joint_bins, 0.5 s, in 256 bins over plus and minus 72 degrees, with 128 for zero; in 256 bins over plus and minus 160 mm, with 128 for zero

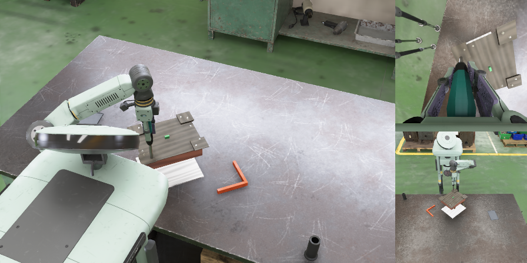R joints -81 113 53 117 51 108 -160, 542 73 324, 0 -1 -100, 94 35 0, 27. Torso joints 616. Base. Camera -470 -560 1448, 67 29 -69, 39 -92 -1

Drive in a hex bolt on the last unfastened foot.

131 125 126 126 129 133 163 1 128 128 128 128
